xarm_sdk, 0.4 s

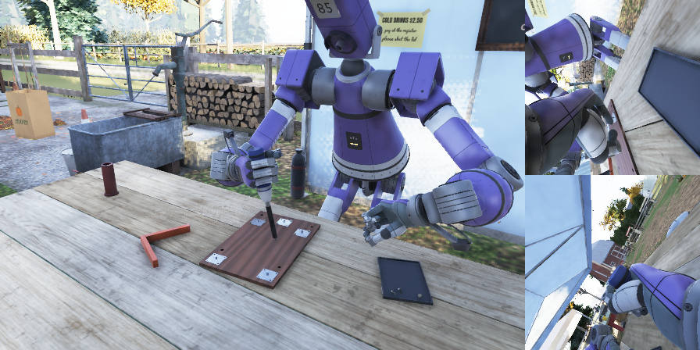R 562 56 259, -34 91 24, 94 35 2, 0, tips 35 64 103, 20 38 68, 5 37 68, -9 33 62. L 475 204 80, 41 -67 -62, 89 46 9, 4, tips 18 -33 106, 18 -61 108, 6 -43 74, -10 -40 66. Base. Camera 1186 430 498, -77 -54 -35, -58 82 0
right.set_servo_cartesian([562.2, 55.5, 259.0, 4.6, -76.0, -74.1])
right.set_gripper_position(0)
right.move_thumb(34.8, 63.8, 102.6)
right.move_index(19.9, 37.8, 68.0)
right.move_middle(5.1, 36.8, 67.6)
right.move_ring(-9.2, 33.5, 61.9)
left.set_servo_cartesian([474.7, 203.9, 79.6, 172.1, 51.2, 111.0])
left.set_gripper_position(39)
left.move_thumb(17.6, -32.9, 106.2)
left.move_index(18.1, -61.0, 108.2)
left.move_middle(6.1, -43.5, 74.3)
left.move_ring(-10.1, -40.0, 65.9)
base.move(0.0, 0.0, 0.0)

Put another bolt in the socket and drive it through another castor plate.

right.set_servo_cartesian([631.8, -6.8, 234.6, 5.8, -85.5, -87.1])
right.move_thumb(34.5, 65.8, 101.9)
right.move_index(20.3, 44.8, 56.9)
right.move_middle(5.3, 43.8, 58.5)
right.move_ring(-9.9, 43.4, 53.9)
left.set_servo_cartesian([486.3, 266.9, 72.8, 175.9, 25.5, 127.3])
left.set_gripper_position(41)
left.move_thumb(17.6, -33.4, 106.3)
left.move_index(18.0, -61.0, 108.1)
left.move_middle(6.0, -43.5, 74.5)
left.move_ring(-10.1, -39.9, 65.7)
